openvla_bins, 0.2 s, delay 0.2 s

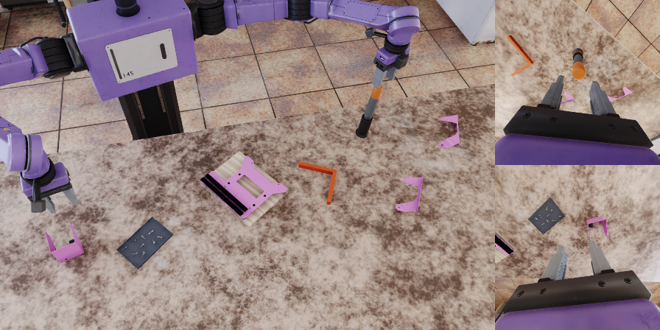R -463 94 1015, 1 57 82, -91 34 -23, 44. L 431 -271 1281, 1 57 82, 82 -47 32, 49. Base. Camera 1932, 0 -57 -82

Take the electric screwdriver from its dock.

128 128 128 128 128 128 119 127 140 147 128 128 128 134 128 128 128
